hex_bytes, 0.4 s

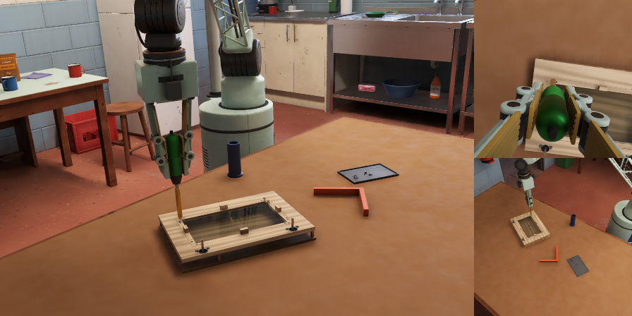R -164 403 1056, -1 100 4, 93 0 36, 31. Base. Camera 574, -2 35 94, 100 5 0

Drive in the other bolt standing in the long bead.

7F680A824800800800E2F800800800
